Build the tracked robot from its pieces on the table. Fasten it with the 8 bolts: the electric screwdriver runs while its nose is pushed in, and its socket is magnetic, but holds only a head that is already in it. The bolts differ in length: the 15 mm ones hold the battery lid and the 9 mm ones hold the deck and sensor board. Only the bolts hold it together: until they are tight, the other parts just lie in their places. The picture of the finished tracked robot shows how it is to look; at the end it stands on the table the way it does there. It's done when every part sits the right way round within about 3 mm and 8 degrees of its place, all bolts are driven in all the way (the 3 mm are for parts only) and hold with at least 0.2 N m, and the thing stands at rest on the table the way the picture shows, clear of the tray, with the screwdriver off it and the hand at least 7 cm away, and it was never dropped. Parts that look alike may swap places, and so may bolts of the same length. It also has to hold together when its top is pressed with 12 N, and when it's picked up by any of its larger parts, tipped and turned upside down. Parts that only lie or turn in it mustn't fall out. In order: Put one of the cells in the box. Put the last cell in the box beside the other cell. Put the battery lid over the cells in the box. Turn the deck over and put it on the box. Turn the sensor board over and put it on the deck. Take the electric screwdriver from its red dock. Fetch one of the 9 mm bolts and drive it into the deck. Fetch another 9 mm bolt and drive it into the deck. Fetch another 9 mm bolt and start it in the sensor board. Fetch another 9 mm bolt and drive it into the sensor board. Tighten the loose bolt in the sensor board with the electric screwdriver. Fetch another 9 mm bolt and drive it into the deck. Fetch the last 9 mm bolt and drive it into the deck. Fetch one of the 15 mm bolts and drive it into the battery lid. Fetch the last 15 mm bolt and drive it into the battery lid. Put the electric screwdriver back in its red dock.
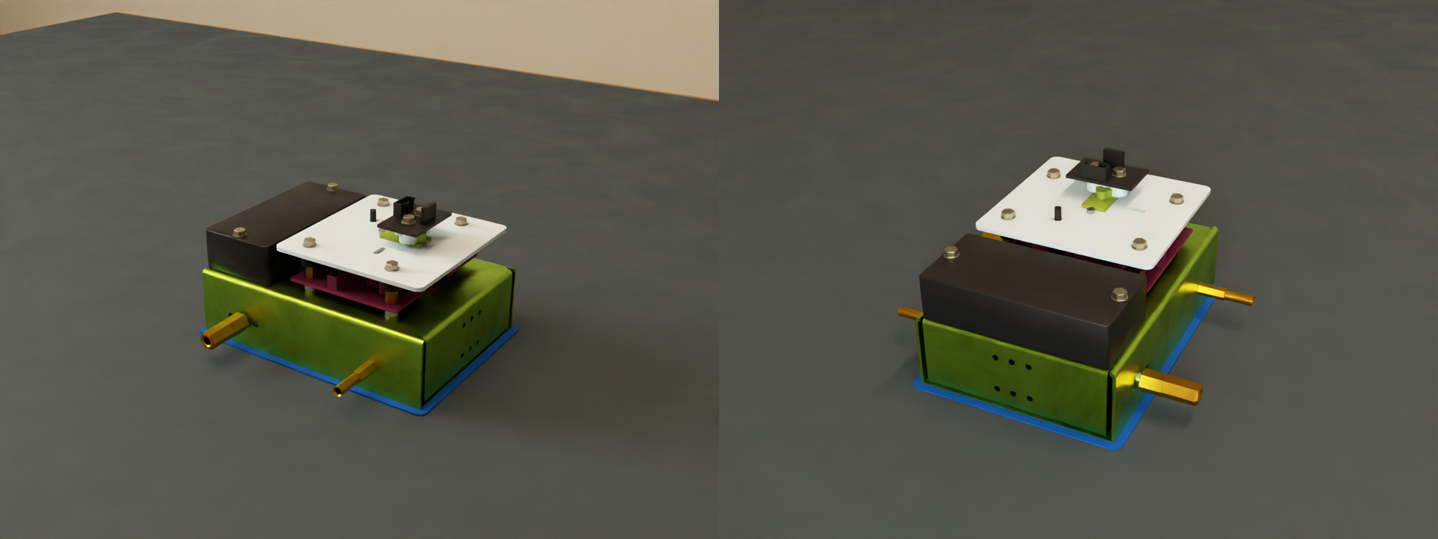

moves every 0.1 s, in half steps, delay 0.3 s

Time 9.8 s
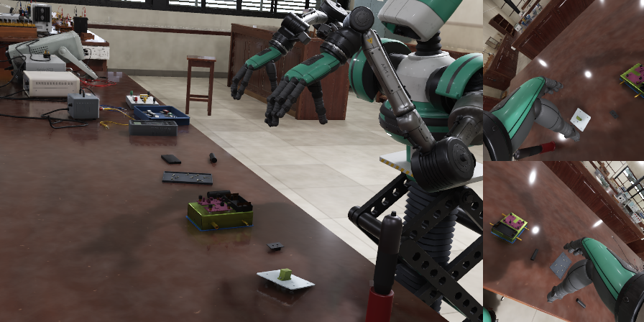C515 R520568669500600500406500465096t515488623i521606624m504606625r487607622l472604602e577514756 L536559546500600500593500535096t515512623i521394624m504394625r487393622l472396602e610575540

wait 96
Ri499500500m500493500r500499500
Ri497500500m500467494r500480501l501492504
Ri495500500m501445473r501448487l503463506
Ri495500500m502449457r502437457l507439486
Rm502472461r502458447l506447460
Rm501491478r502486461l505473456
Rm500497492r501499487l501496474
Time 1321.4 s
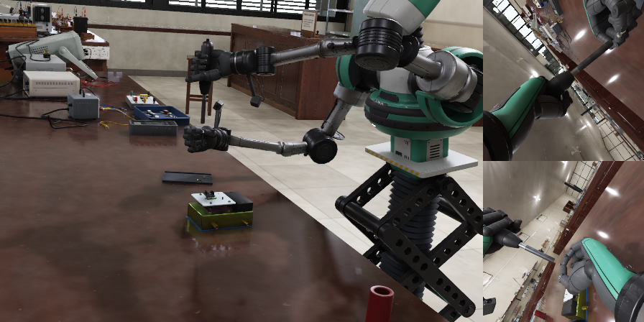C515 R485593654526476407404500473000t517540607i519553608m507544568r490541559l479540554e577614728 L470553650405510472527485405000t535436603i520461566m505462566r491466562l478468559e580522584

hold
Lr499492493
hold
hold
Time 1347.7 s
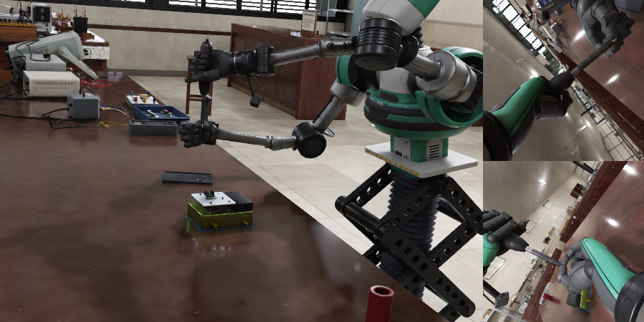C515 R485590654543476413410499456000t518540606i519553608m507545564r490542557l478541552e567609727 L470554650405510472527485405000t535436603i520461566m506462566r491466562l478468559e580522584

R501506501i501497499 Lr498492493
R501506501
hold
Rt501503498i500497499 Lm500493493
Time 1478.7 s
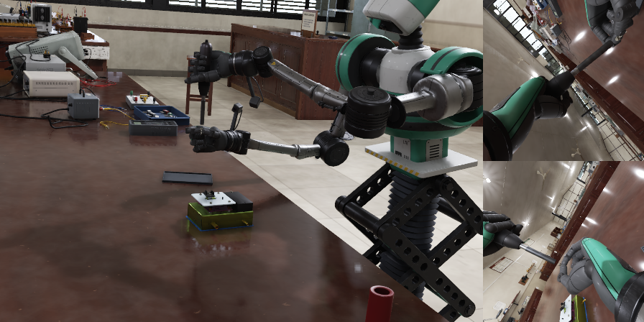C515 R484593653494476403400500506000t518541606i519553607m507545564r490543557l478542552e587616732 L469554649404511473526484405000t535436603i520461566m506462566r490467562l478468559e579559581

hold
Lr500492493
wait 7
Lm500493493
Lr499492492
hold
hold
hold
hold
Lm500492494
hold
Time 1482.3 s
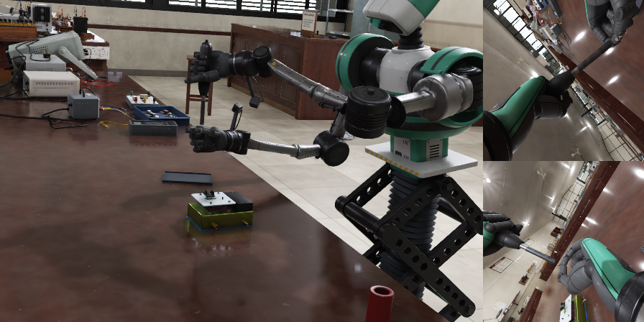C515 R484593653494476403400500506000t518540606i519553608m507545564r490543557l478542552e587616732 L469554649404511473526484405000t535436603i520461566m506462566r491466562l478468559e579559581

Lr499492492
R501496501
R500492503
R500492503
R501494501
R501494501
R500494500
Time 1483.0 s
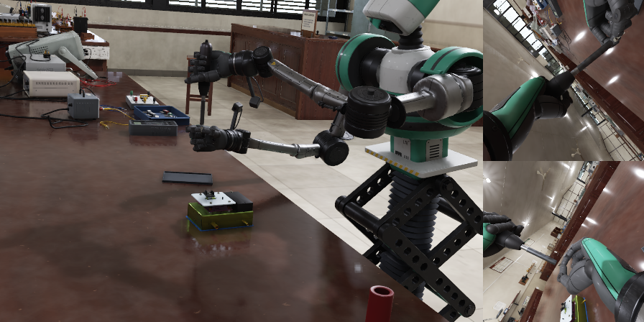C515 R484592653495476403400500506000t518540606i519553608m507545564r490543557l478542552e587616733 L469554649404511473526484405000t535436603i520461566m506462566r491466562l478468559e579559581

R501494499500506500500 Lr498492493
R503494500500514500500
R503494500500516500500
R503492500499512501500
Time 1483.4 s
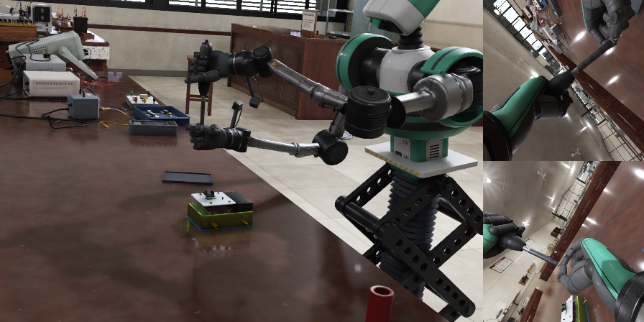C515 R483591653494476403400500506000t518540606i519553608m507545564r490543557l478542552e586616733 L469554649404511473526484405000t535436603i520461566m506462566r491466562l478468559e579559581

R500494500499502501500 Lm499492493
R500496500500494500500 Li501494492
R500498500500488500500
R500498500500484500500 Lr499492492
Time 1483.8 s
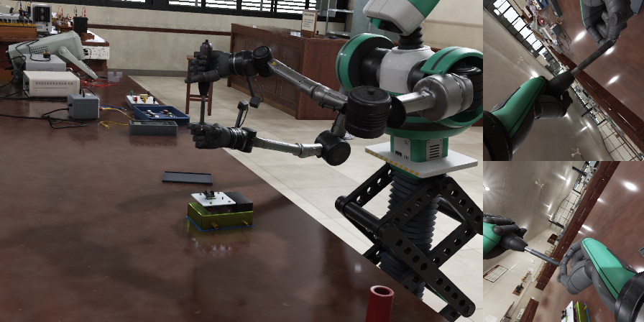C515 R483590653486476404401500515000t518540606i519553608m507545564r490543557l478542552e589616733 L469554649404511473526484405000t535436603i520461566m505462566r490467562l478468559e579559581

R500498500500482500500
R499498501500480500500
R499498501500482500500 Lr500492493
R499498501500486500500
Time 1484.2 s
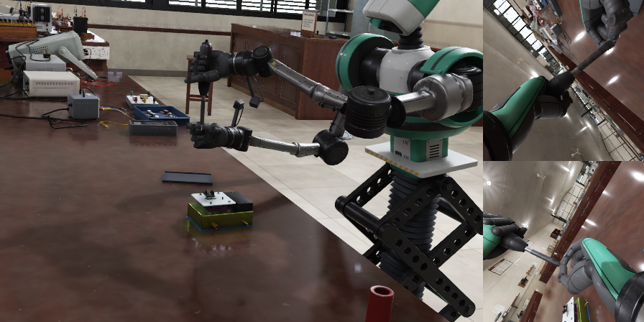C515 R484590653494476403400500506000t518540606i519553608m507545564r490543557l478542552e587616734 L469554649404511473526484405000t535436603i520461566m505462566r490467562l478468559e579559581

R500498500500496500500
R503498500500508500500 Lm500492494
R503498500500516500500
R503496500500518500500
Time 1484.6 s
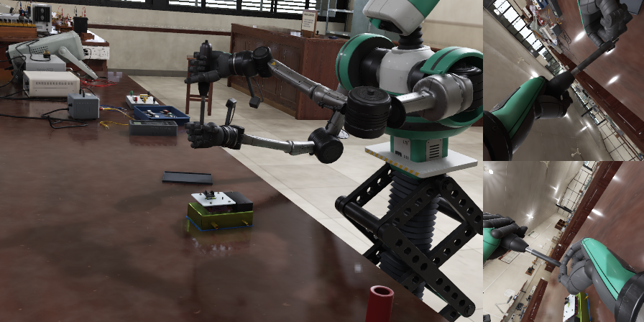C515 R484590653505475403400500495000t518540606i519553608m507545564r490543557l478542552e583614734 L469554649404510473526484405000t535436603i520461566m505462566r491466562l478468559e579559581

R503496500500516500500
R503496500500510500500 Li500494492
R501500501500502500500
R500502500500496500500
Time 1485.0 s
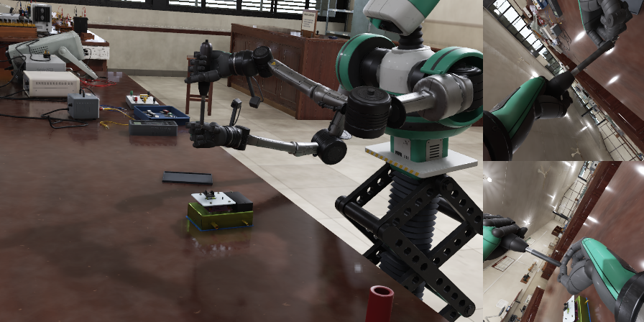C515 R484590653495476403400500505000t518540606i519553608m507545564r490543557l478542552e585615734 L469554649404510473526484405000t535436603i520461566m505462566r491466562l478468559e579559581

R500506500 Lr499492492
R501510499500498500500
R503512500
R501512501
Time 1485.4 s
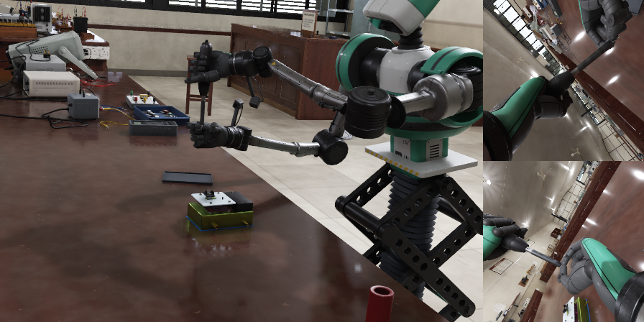C515 R483590653494476403400500506000t518540606i519553608m507545564r490543557l478542552e586616733 L469554649404511472526484405000t535436603i520461566m505462566r491466562l478468559e579559581

R501514501
R501512501 Lr498492493
hold
R501502501t500504498
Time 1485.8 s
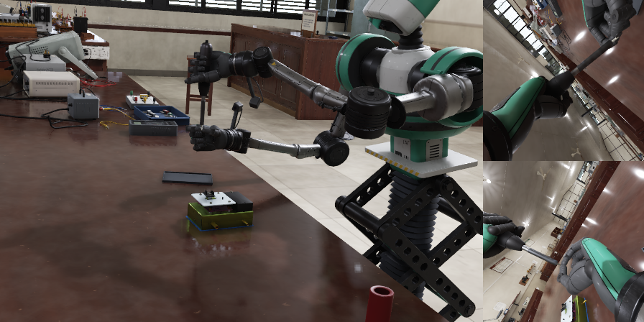C515 R484593653494476403400500506000t518540606i519553608m507545564r490543557l478542552e587616732 L469554649404510473526484405000t535436603i520461566m505462566r491467562l478468559e579559581

hold
hold
R500498500 Li500494491
hold
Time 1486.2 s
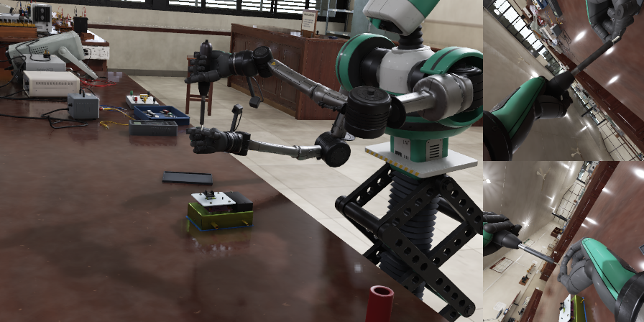C515 R484594654494476403400500506000t518541606i520551607m507545564r490543557l478542552e588616731 L469554649404511473526484405000t535436603i520461566m505462566r490467562l478468559e579559581

Lr499492492
Lm500493493
hold
Lr500492493
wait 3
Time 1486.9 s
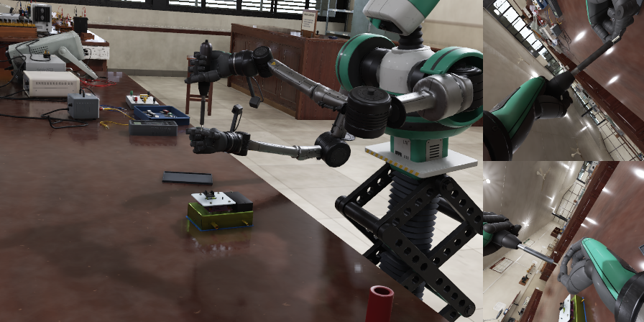C515 R484594654494476403400500506000t518541606i520551607m507545564r490543557l478542552e588616731 L469554649404511473526484405000t535436603i520461566m506463566r491467562l478468559e579559581

hold
Lm500492494
Lr499492493
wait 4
Li501494492
hold
Ll499491488
hold
Li500494492
Lm499492494
Lr498492493
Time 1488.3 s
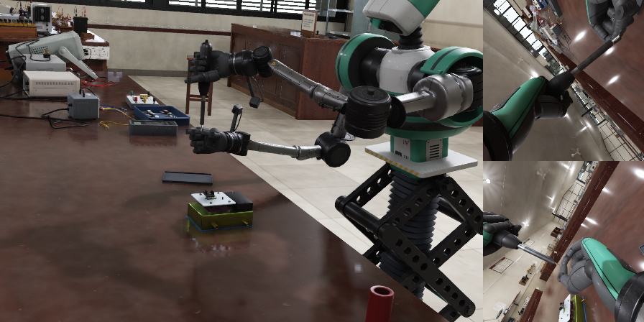C515 R484594654494476403400500506000t518541606i520551607m507545564r490543557l478542552e588616731 L469554649404511473526484405000t535436603i520461566m506462566r491466562l478468559e579559581

hold
Ll500490488
hold
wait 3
Lr500492492
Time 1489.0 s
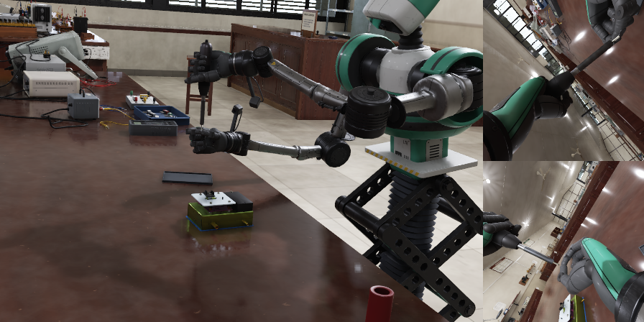C515 R484594654494476403400500506000t518541606i520551607m507545564r490543557l478542552e588616731 L469554649404511473526484405000t535436603i520461566m505462566r490467562l478468559e579559581

hold
hold
Lm500492493
hold
hold
Lr499492493
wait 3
R501500504 L500494500
R502506514t500501499i500500499m500499503r500499502l501500501 L501480501
R505512528501500501500t499498500i499503501m500499507r500498506l501498505 L504468496m500492494
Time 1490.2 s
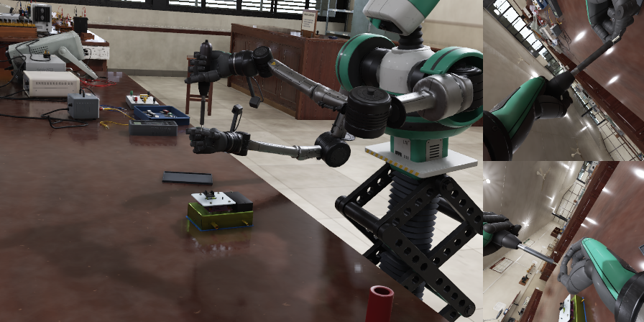C515 R484594654494476403400500506000t518541606i520551607m507545564r490543557l478542552e588616731 L469554649404511473526484405000t535436603i520461566m505462566r491467562l478468559e579559581

R504516540506498500500t499491501i498510501m500499509r500497506l500498504 L515474481
R504512543513498502500t500491501r500499506l500498506 L526492460
R503500533523496504500i499507500r500500504e485478569 L535512438
R501486521530494505500m500500502r500500502 L541526424
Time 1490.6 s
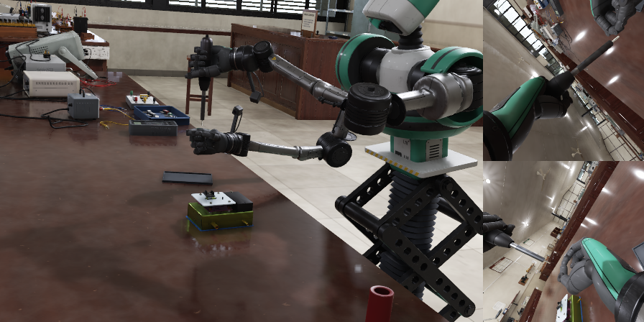C515 R484596658494476403400500506000t518540606i519554607m507543569r490541561l479540555e590617731 L470550649404510473526484405000t535436603i520461566m506462566r491466562l478468559e578557581

R502482514535494506500r500500501 L543534420
R501480513537494507500 L543536420
R501478513535494506500 L546536417
R501478510535494506500 L546536414
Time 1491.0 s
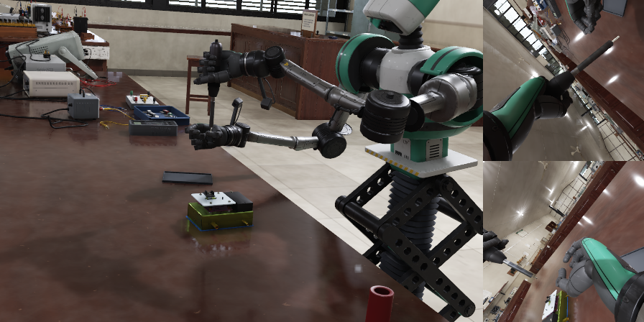C515 R484597664498494400400496502005t518532607i518562608m507543574r490540565l479539559e587612744 L477553635404510473525484405000t535436603i520461566m506462566r491466562l478468559e586558570

R503480509535494506500 L546532414
R501480510537494504500e460434548 L546530414
R501480510537494504500 L544530415r498492493
R500480508535494506500 L543530417
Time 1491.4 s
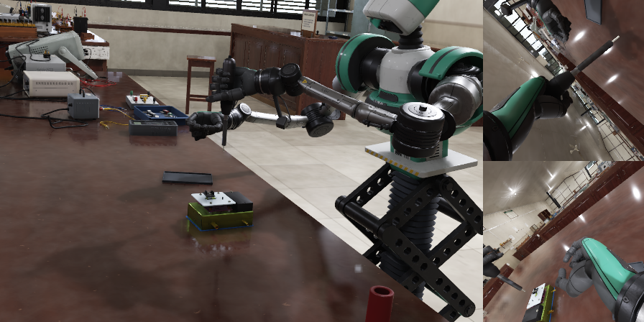C515 R485594666502520402400492497006t518532607i518562608m507543575r490540566l479539559e578599762 L487561618404510473525484405000t535436603i520461566m506462566r491466562l478468559e601562557

R501482507535494506500 L540532425
R503480509535494506500 L535534435
R503480509535494506500 L526532457i500493492
R503482509535494506500 L516534477
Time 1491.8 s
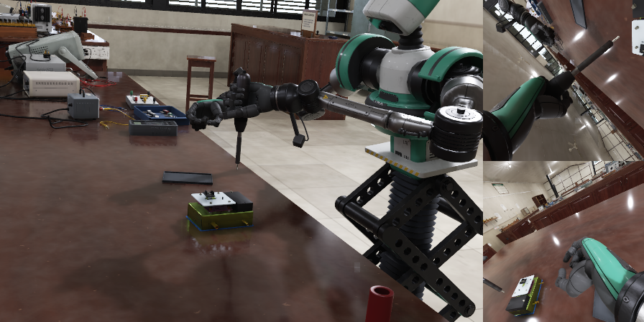C515 R485591668505545411401491490006t518532607i518562608m507543575r490540566l479539559e570588769 L496568600404510473526484405000t535436603i520461566m506462566r490467562l478468559e617561548

R501482510535494506500 L507538490r499492493
R501484510537494504500 L502538496
R501482507538492506500 L500534500
R503482506535492506500 L501528501
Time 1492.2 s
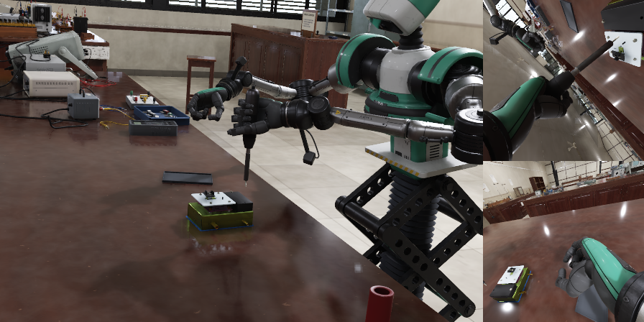C515 R485588671506567426402490484006t518532607i518562608m507543575r490540566l479539559e565580771 L501575592404511473525484405000t535436603i520461566m506462566r490466562l478468559e627560545

R503482506535494506500 L501516501r500492492
R504484507535494506500
R503484509535494506500
R503484509535494506500
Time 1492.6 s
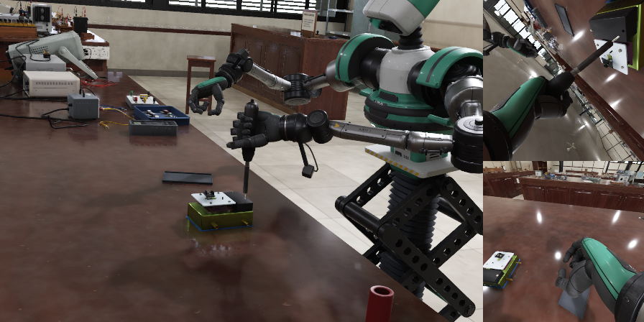C515 R485585674506586449403492475006t518532607i518562608m507543575r490540566l479539559e557574768 L501582592404511473526484405000t535436603i520461566m506462566r490466562l478468559e628565546

R504484507535494506500
R503484506535494506500
R501484507535494506500 Lm499493493
R504480510535494506500
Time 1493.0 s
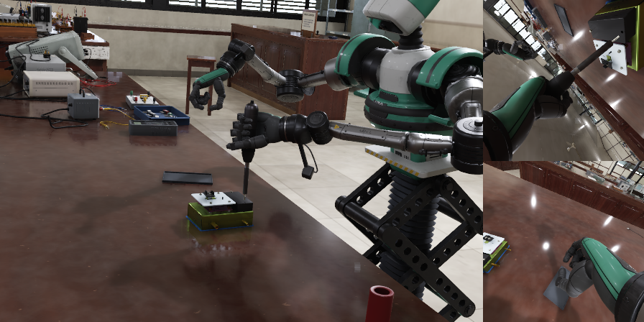C515 R486583676504595470405495470006t518532607i518562608m507543575r490540566l479539559e552572764 L500582592404511473526484405000t535436603i520461566m506462566r491466562l478468559e628565546

R508466526527496505500 Li501494492r499492493
R508450541517498503500
R508436558508498500500
R507434564
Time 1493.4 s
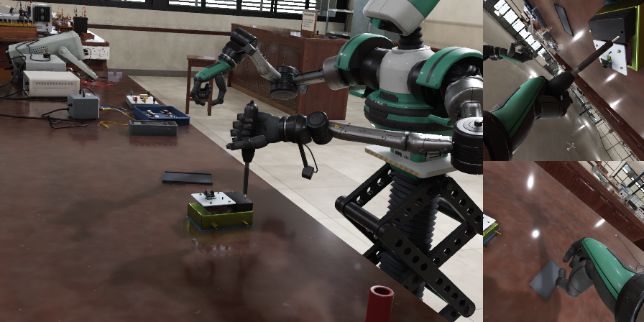C515 R486579679501600495406499466006t518532607i518562608m507543575r490540566l479539559e546569758 L500582592404511473526484405000t535436603i520461566m505463566r491466562l478468559e628565546

R508448558
R508472544
R503502524
R501520507 Lm500492494
